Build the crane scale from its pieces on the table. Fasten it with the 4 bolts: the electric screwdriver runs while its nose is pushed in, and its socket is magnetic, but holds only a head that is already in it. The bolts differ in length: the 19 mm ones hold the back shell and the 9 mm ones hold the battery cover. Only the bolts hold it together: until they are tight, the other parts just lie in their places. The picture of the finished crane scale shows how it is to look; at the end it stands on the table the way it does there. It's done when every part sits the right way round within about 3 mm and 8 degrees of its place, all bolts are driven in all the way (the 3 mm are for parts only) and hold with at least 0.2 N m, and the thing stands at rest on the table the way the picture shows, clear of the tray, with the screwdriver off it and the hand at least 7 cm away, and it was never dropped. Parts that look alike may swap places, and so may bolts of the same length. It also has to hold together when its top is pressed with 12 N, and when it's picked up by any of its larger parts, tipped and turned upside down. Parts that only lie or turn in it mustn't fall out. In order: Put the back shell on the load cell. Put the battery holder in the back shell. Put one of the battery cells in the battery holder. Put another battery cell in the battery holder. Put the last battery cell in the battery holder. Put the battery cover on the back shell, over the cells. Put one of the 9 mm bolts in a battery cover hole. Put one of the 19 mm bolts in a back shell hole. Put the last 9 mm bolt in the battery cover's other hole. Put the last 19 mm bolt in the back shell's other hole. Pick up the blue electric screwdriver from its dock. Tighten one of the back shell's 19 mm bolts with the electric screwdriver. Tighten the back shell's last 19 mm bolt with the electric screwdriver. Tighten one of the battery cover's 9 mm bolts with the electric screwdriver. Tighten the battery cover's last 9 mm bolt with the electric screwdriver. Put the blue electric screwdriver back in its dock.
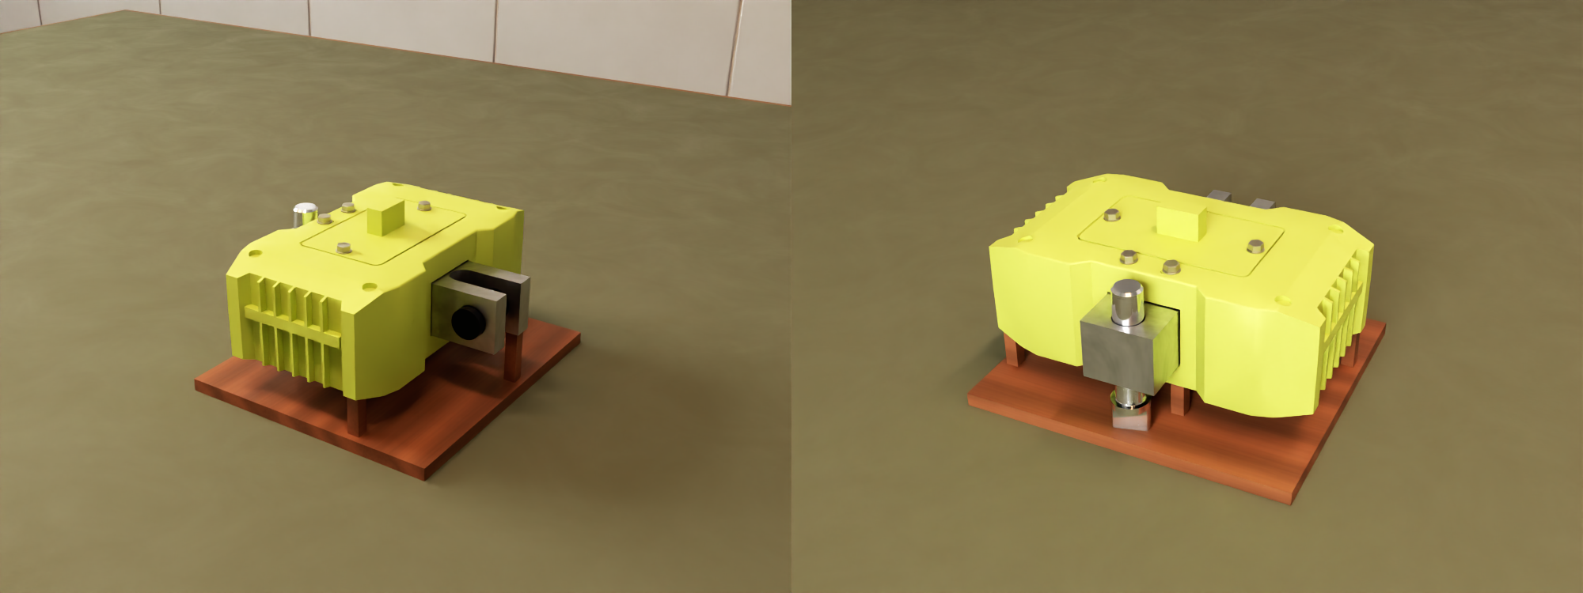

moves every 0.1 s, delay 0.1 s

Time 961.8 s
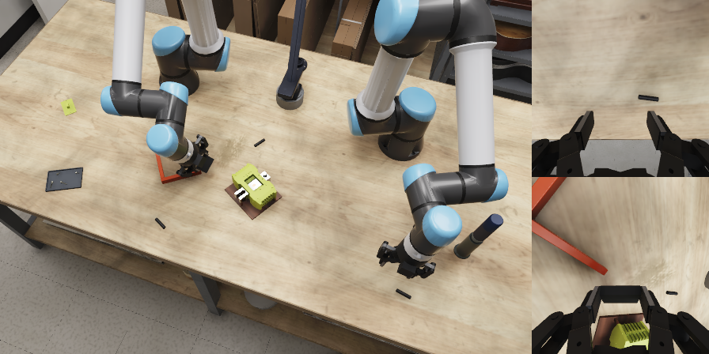C559 R446780440523587544545450574051 L581773353488599500591511460068

R508486508524499480500 L465480534501493507500
R508486508523501479500 L467482534502493508500
R507486508522503479500 L467482534502493508500
R507486507522505479500 L466481533501493508500
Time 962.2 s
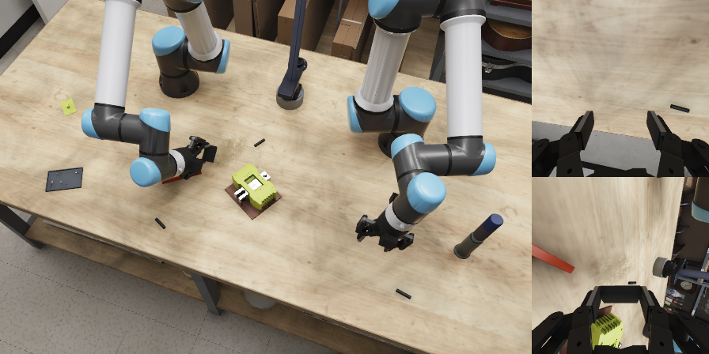C559 R449774444543558569526419553051 L566765367478598499593521470068

R508485506522507478500 L465480535501493508500
R508485506521508478500 L464479535501493508500
R508485506520510479500 L464481535501493508500
R508484506519512480500 L464482535502493508500
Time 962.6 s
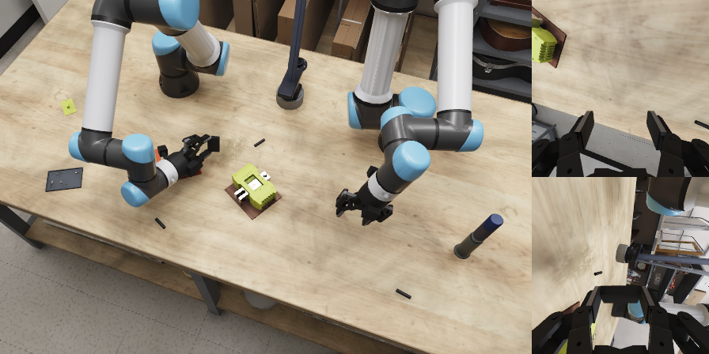C559 R453768447563520575502403525051 L551756382468595496593531481068

R507484506519514480500 L464483535502493508500
R506484507519515481500 L464483534501493507500
R506484506519517482500 L464483535501493507500
R507484505518518484500 L463483537501493508500
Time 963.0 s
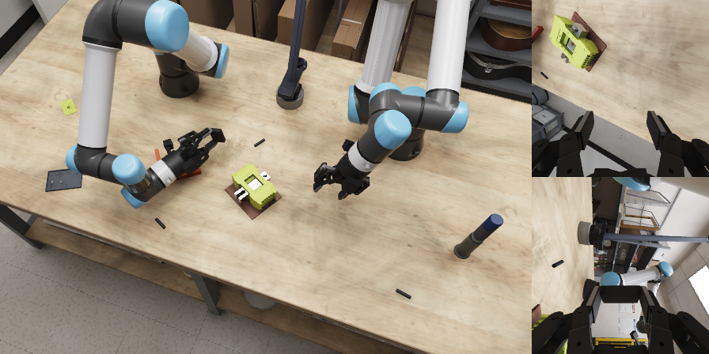C559 R456761450577482561476403501051 L536749398459591493591540491068

R507485505518519485500 L463485538501493508500
R507485505518519487500 L464487537501493508500
R507486505519520489500 L464487536501493508500
R506486505519520490500 L464487536501493508500
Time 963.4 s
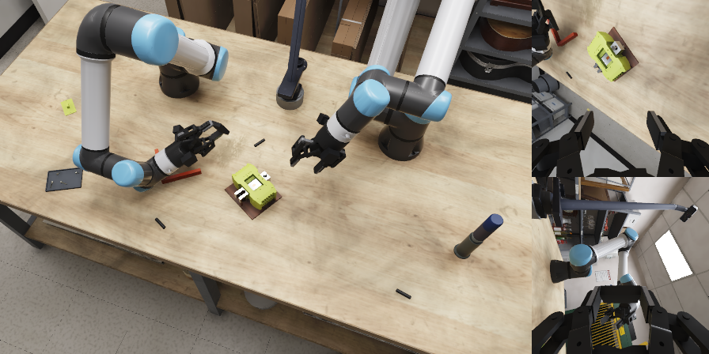C559 R460754452583453529455412486051 L520742414450586489587550502068

R506485505519520491500 L464487536500493508500
R500500500500500500500 L500500500500500500500
hold
hold
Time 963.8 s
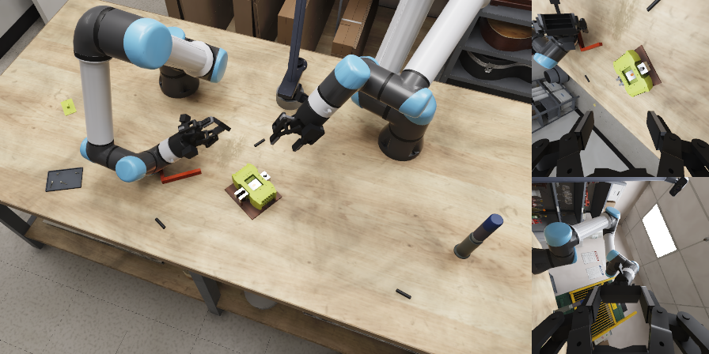C559 R460751453583446515449416483051 L514740420448584487585553507068

hold
hold
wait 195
R500499500 L499500501
R500494500 L496497505501498501500
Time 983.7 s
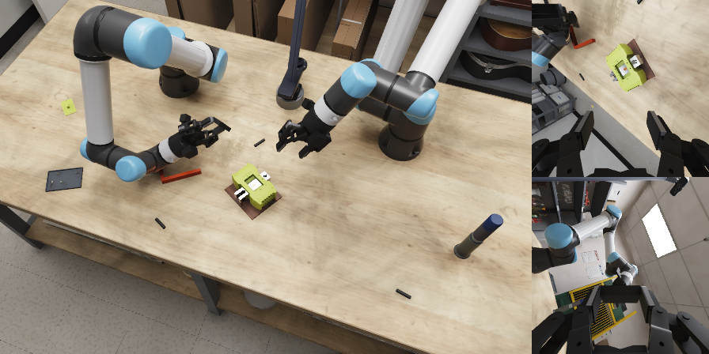C559 R460751453583446514449416483051 L514740420448584488584553506068

R500487500 L493493511502496502500
R500481500 L487486520503493505500
R502476500501501500500 L480480529504490507500
R509477500506503499500 L476477535505488508500
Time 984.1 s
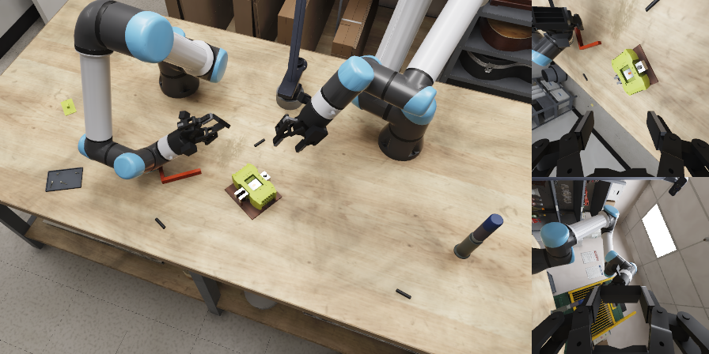C559 R461745453583447514449416483051 L510736427444582486581557515068

R517480501513505499500 L475476538506487509500
R524483501519507499500 L475476538506487509500
R528484501522509499500 L474477537506487509500
R528485501523509499500 L475482532505489508500
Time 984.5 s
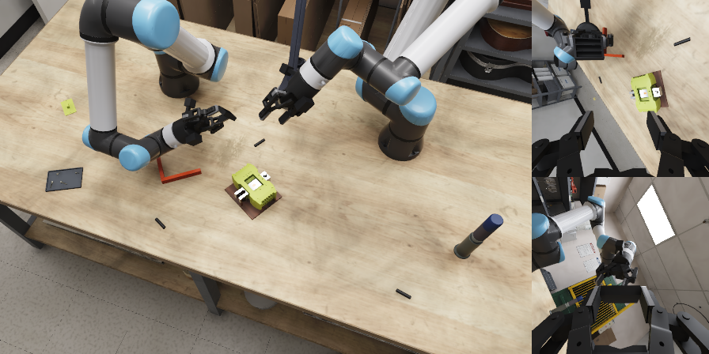C559 R469736453583445496446421470051 L499725443438576481568564535068

R525487501522509499500 L478490524504491506500
R519491501517507500500 L482499513
R511496500510504500500 L487507504
R505498500 L493506500500500501500
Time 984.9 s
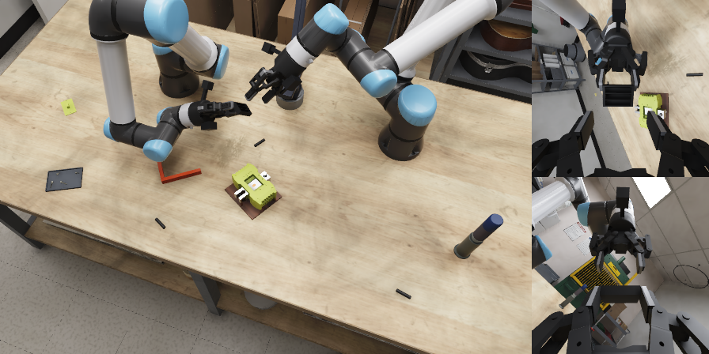C559 R479731453581449472441432456051 L490722452435573478559567545068

hold
R500500500501500500500
hold
hold
